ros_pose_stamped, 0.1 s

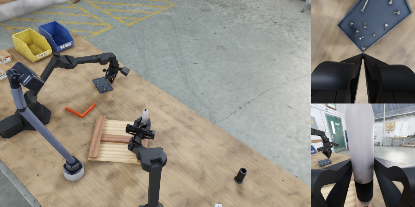R 397 -109 194, 89 46 0, 46 -89 2, 32. L 575 344 65, 0 1 -100, 89 45 0, 2. Camera -453 -778 1339, 59 43 -69, 66 -74 10
right_pose: {position: {x: 0.3968, y: -0.1093, z: 0.1936}, orientation: {x: -0.687, y: -0.171, z: -0.688, w: 0.160}}
right_gripper: {position: 0.0322}
left_pose: {position: {x: 0.5754, y: 0.3439, z: 0.0645}, orientation: {x: -0.525, y: -0.851, z: -0.003, w: 0.000}}
left_gripper: {position: 0.0018}

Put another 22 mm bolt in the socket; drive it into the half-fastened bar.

right_pose: {position: {x: 0.3970, y: -0.1091, z: 0.1916}, orientation: {x: -0.687, y: -0.171, z: -0.688, w: 0.160}}
right_gripper: {position: 0.0222}
left_pose: {position: {x: 0.5671, y: 0.2941, z: 0.0685}, orientation: {x: -0.516, y: -0.856, z: -0.003, w: 0.001}}
left_gripper: {position: 0.0000}
